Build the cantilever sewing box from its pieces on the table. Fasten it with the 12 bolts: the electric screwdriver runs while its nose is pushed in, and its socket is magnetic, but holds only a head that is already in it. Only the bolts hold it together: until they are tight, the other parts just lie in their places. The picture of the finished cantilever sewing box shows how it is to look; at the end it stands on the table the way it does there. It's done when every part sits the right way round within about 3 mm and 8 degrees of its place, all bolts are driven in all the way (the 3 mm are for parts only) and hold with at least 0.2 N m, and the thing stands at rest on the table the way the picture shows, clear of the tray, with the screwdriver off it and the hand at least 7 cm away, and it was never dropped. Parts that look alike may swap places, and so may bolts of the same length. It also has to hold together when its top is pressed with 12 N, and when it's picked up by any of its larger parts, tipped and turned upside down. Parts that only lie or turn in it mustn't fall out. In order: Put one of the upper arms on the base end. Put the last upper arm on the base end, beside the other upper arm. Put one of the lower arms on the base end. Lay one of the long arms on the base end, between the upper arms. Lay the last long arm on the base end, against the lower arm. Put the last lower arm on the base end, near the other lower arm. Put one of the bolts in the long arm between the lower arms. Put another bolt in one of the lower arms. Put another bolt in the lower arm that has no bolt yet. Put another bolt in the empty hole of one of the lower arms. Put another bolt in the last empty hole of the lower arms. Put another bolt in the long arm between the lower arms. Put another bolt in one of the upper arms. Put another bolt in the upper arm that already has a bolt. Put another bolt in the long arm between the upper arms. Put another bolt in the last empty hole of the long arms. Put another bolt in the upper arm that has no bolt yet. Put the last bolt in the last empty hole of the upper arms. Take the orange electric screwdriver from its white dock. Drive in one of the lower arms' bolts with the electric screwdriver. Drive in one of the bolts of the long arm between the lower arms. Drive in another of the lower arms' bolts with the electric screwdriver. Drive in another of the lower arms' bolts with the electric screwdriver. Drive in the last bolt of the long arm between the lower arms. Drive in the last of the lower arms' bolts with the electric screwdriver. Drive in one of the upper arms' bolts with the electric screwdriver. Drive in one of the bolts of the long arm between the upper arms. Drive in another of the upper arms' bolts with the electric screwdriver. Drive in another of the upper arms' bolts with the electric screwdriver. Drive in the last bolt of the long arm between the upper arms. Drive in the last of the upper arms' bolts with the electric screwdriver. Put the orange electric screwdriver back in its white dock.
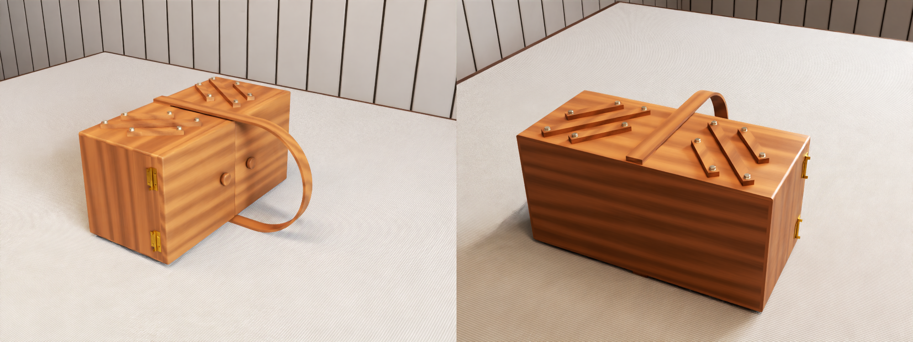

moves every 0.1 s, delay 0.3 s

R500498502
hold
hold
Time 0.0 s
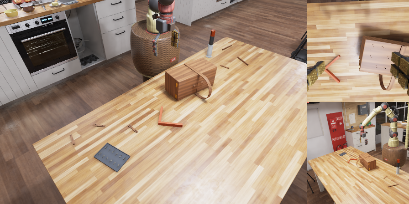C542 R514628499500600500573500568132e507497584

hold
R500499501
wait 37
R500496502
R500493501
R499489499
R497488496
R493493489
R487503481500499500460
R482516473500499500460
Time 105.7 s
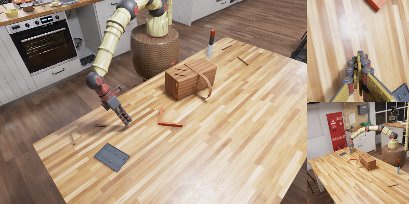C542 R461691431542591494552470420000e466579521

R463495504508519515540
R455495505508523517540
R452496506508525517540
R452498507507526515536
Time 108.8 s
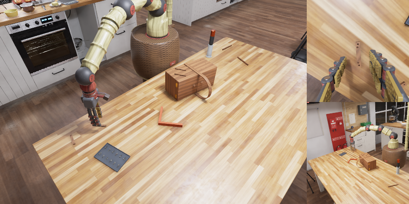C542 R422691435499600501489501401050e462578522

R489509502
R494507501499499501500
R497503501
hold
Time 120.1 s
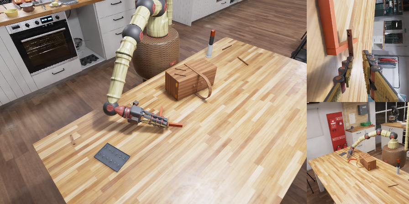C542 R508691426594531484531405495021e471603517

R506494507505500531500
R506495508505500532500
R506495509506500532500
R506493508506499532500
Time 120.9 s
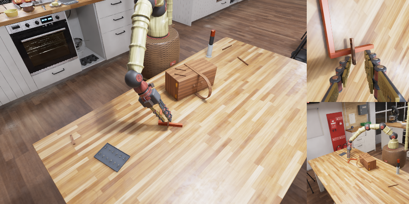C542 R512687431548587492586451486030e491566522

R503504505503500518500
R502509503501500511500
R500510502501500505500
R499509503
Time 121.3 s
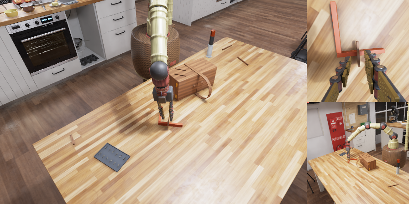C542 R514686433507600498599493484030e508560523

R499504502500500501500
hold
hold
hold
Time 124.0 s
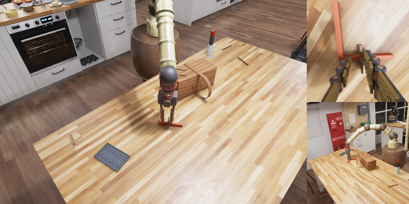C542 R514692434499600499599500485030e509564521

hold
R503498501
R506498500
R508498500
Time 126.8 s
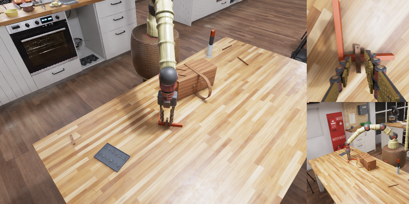C542 R514693434499600499599500485030e509564521

R500500501
R500500501
hold
R500500502
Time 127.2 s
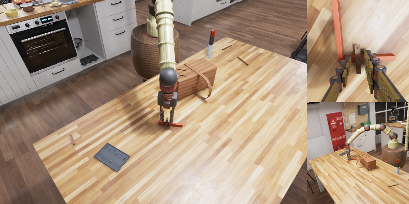C542 R514694434499600499599500485030e509565521

R500498502
hold
hold
R500498501
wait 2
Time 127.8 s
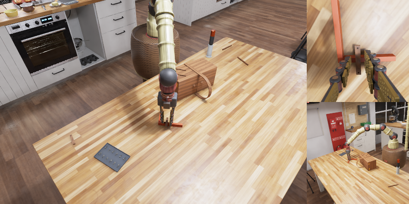C542 R514694434500600499599500485030e509565521

R500498501500500500470
hold
hold
hold
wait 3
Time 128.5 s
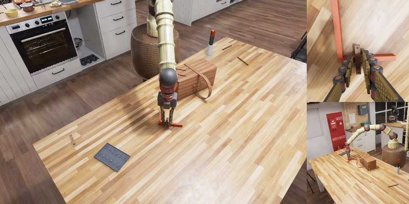C542 R514694433500600500599500485017e509566520

hold
hold
hold
hold
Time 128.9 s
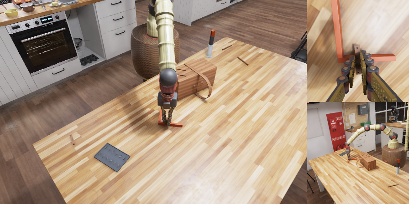C542 R514694434500600500599500485011e509565520

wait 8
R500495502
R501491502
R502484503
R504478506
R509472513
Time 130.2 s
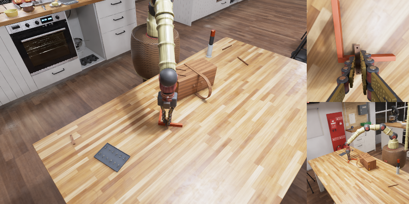C542 R514694434500600500599500485011e509565521

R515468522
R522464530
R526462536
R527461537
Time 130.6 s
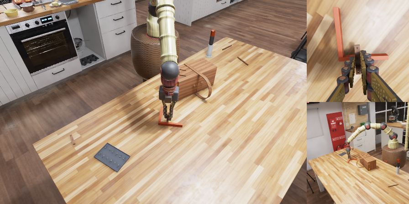C542 R516685437500600499599500486011e510559524

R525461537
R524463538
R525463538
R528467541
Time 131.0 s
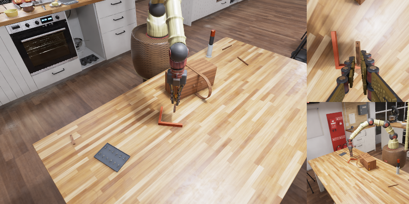C542 R528669452499600498599501486004e516539539

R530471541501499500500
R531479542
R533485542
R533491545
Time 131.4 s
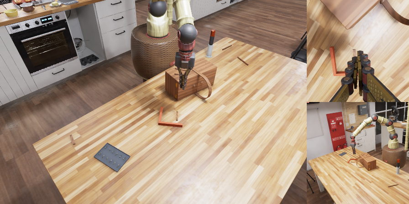C542 R537657466499600498599500486000e518529549

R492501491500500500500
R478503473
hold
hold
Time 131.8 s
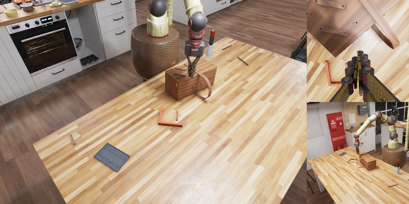C542 R549652482499600498599501487000e523521562

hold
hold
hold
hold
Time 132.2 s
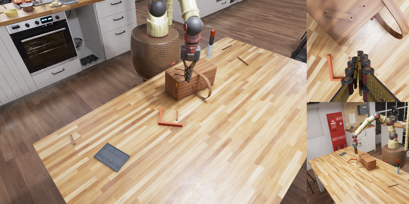C542 R543654473499600498599501486000e521524557

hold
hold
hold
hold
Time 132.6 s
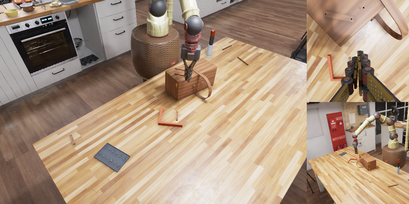C542 R543653473499600498599501486000e521524557

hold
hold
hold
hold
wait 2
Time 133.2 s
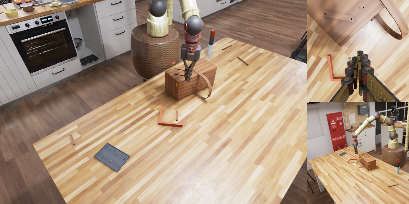C542 R543653473499600498599501486000e521524557

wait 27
R499500500
R497503498
R495510493
R492520488
R489529483500500500540
R486537478
R484540475
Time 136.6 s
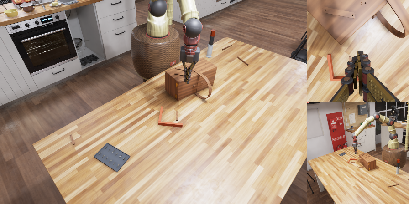C542 R541656471499600498599501486000e521525555

R483542475
R484540476
R486537478499500500500
R489533481
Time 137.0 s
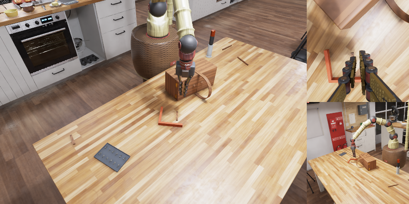C542 R536672461499600499599501486012e520536544

R493527486
R496519492
R499510498
R500504501
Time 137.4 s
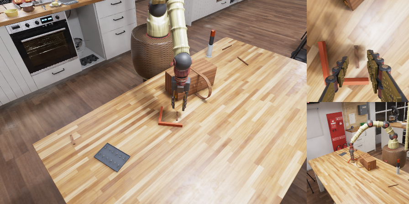C542 R530689452499600500599501486040e518551531

hold
R500499501
hold
hold
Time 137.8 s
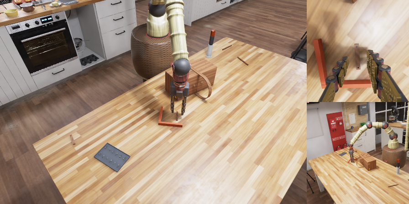C542 R530693451499600499599501486040e518554530

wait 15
R500499501500499500486
R499502501
R499505500500499500500
R498507500500499500500
R499507500
R499505500500499500500
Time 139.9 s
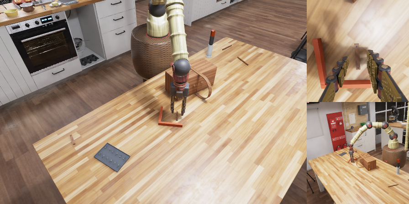C542 R530693451499600499599501487040e518554529

R500502501
hold
hold
hold
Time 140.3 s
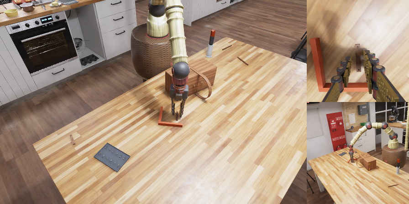C542 R529697450499600499599501488026e518557528

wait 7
R500499501
R500501501
R500502501
R500502501
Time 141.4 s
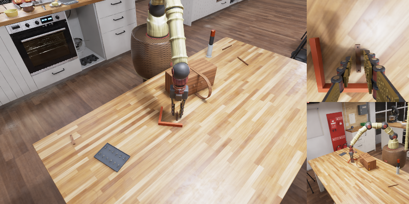C542 R529697450499600499599501489026e518557528

hold
R500500502
R501500502
R501501502
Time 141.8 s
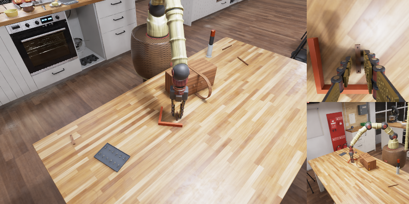C542 R529698450499600499599501489026e518558527

R500501501
R500500501
R500498501
hold
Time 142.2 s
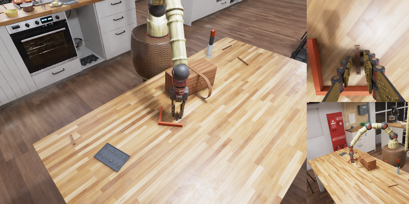C542 R529699450499600499599501489026e518559527

hold
hold
hold
hold
R500498501500500500474
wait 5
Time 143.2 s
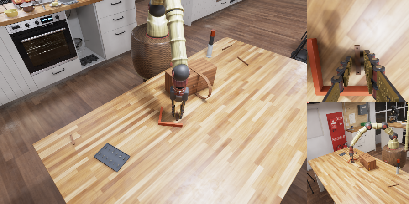C542 R530699450499600499599501489026e518559527

hold
hold
hold
hold
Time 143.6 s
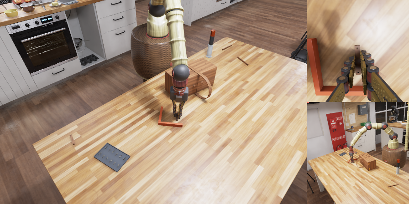C542 R529699450499600499599501489011e518559527

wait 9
R500496501
R500492501
R500485502
R500478504
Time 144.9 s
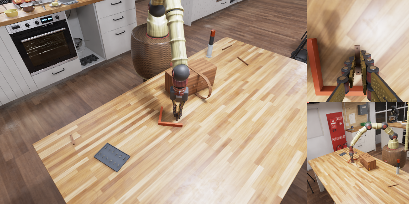C542 R530699450499600499599501489011e518559527

R504470509
R509462514
R513456520500500500500
R514453523
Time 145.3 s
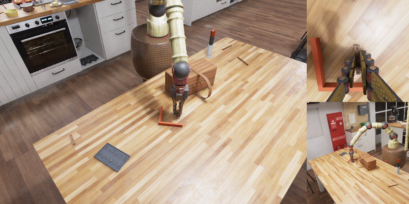C542 R529695451499600499599501489011e518555529

R514450527
R514448529
R515450531
R518456533
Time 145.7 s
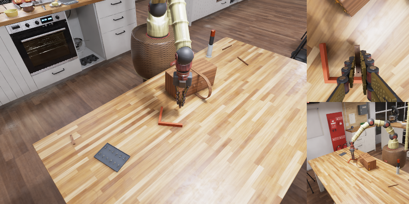C542 R535676459499600498599500489011e520538541

R523465535
R526474537
R529483542
R530490546
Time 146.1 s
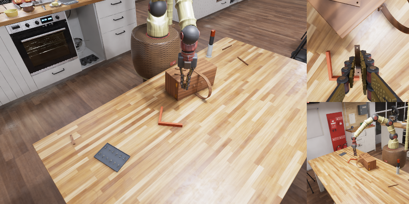C542 R540660469499600498599500489011e520528552

R531494548501501499500
R532496548
R533497547
R533499547
